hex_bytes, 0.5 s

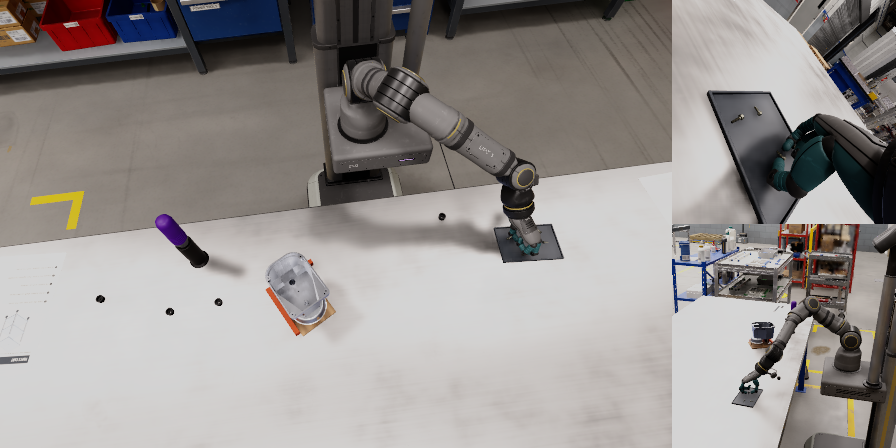R 423 869 378, 0 100 -1, 45 0 -89, 6, tips 15 26 91, 15 53 91, 5 37 62. Base. Camera 870, -4 89 46, 100 4 0

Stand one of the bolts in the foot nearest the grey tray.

80D80380B800800800FEE80085D7D78167B17DE8027FE7C8800800800
